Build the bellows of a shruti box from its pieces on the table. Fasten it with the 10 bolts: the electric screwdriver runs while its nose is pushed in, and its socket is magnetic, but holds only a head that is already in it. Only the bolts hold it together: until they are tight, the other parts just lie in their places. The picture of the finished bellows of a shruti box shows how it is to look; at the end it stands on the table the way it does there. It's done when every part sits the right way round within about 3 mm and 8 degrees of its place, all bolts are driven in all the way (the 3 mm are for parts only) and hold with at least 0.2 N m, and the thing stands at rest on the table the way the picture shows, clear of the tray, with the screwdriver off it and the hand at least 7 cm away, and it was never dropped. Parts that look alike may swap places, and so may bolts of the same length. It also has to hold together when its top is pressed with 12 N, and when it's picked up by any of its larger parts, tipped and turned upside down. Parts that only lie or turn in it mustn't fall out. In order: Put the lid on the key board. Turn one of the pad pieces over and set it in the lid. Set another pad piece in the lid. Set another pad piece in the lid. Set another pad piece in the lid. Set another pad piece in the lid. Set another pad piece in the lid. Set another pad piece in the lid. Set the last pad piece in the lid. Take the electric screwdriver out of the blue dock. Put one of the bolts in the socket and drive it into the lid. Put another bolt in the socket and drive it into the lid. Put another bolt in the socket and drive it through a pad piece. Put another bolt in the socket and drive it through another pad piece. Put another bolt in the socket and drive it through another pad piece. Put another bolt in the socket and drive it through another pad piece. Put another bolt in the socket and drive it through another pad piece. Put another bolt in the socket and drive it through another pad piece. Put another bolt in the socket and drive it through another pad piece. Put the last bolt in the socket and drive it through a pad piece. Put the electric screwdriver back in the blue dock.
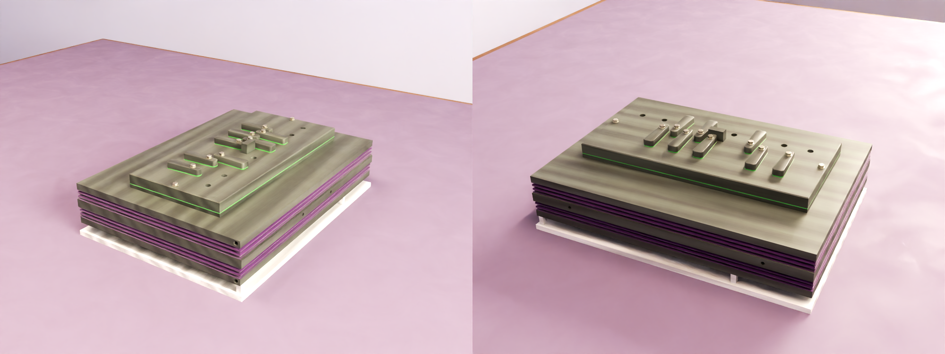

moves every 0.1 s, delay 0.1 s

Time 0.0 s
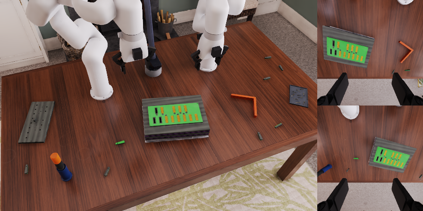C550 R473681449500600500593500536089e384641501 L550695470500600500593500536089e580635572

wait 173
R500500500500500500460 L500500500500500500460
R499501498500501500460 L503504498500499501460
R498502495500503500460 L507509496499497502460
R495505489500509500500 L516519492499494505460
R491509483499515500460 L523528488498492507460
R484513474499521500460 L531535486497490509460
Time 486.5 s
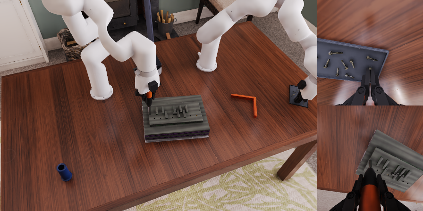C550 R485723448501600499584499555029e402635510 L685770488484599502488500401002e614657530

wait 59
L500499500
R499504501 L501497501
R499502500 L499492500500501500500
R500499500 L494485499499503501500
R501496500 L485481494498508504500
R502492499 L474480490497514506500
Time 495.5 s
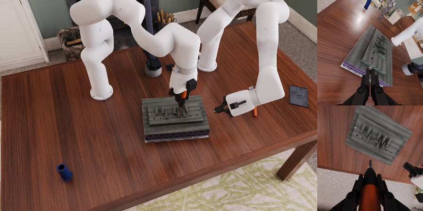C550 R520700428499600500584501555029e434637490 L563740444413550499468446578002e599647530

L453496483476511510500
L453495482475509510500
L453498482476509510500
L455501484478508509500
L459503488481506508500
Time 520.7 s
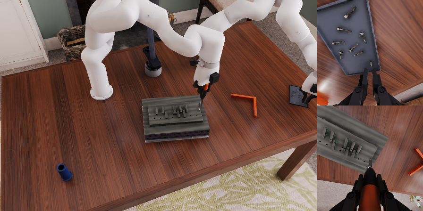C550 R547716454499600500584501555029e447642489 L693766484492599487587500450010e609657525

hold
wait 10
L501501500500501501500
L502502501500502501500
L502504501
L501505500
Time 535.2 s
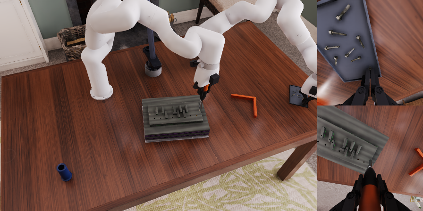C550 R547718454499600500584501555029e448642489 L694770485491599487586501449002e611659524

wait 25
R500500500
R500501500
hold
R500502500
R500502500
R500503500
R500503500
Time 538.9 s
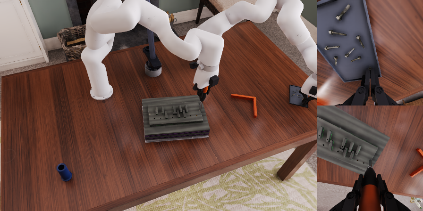C550 R547720454499600500584501555029e448642489 L694770485491599487586501449002e611659524

R500499500
hold
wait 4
R500500500
hold
hold
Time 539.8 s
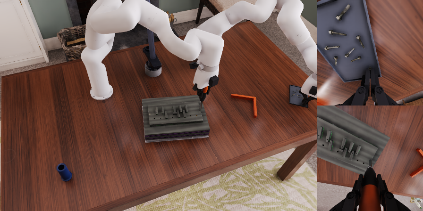C550 R547721454499600500584501555029e448642489 L694770485491599487586501449002e611659524

hold
hold
hold
hold
hold
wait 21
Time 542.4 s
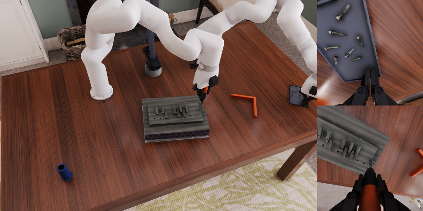C550 R547721454499600500584501555029e448642489 L694770485491599487586501449002e611659524

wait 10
R500502500
R500503500
R499504500
R498505501
R498505501
R497505501
hold
R497506501
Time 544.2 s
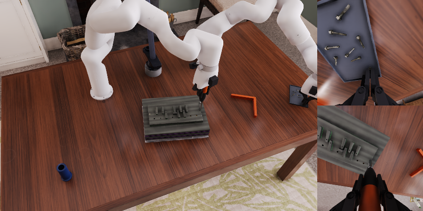C550 R547721454500600500584500555029e447642489 L694770485491599487586501449002e611659524

hold
R498506500
R498506500
R498507500
hold
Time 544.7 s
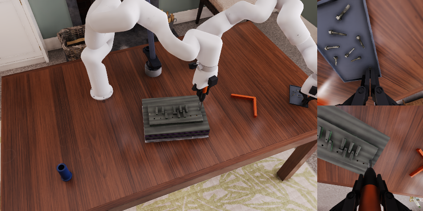C550 R547721454500600500584500555029e447641489 L694770485491599487586501449002e611659524

hold
hold
R498507501
hold
hold
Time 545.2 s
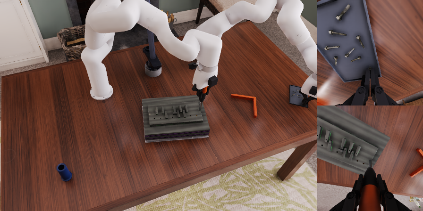C550 R547721455500600500584500555029e447641489 L694770485491599487586501449002e611659524

hold
hold
hold
R498507500
hold
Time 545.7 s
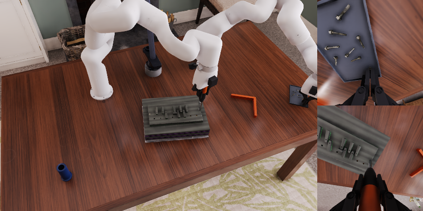C550 R547722455500600500584500555029e447641489 L694770485491599487586501449002e611659524

hold
hold
hold
R498507500
hold
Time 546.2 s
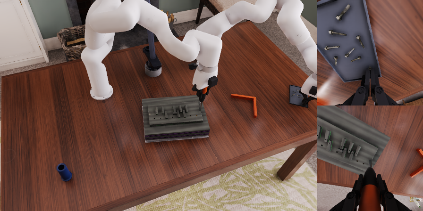C550 R547722455500600500584500555029e447641489 L694770485491599487586501449002e611659524

hold
hold
R498507501
hold
hold
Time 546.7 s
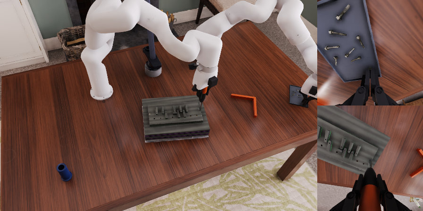C550 R547722455500600500584500555029e447641489 L694770484491599487586501449002e611659524

R498507500
hold
hold
hold
hold
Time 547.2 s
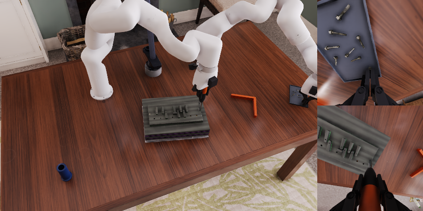C550 R547722455500600500584500555029e447642489 L694770485491599487586501449002e611659524

hold
R497507500
hold
hold
R498507500
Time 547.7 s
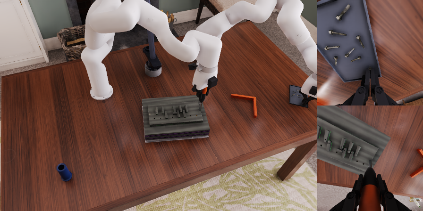C550 R547722455500600500584500555029e447641489 L694770485491599487586501449002e611659524

hold
hold
hold
hold
hold
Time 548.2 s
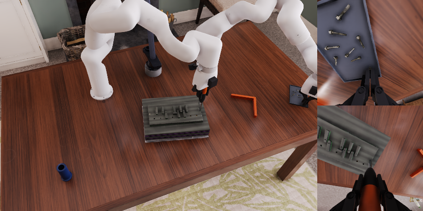C550 R547723454500600500584500555029e447641489 L694770484491599487586501449002e611659524

R498507501
hold
hold
R498507500
hold
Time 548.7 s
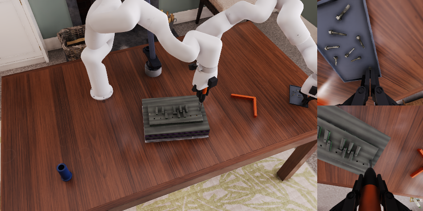C550 R547723455500600500584500555029e447642489 L694770484491599487586501449002e611659524

hold
R497507500
hold
hold
hold
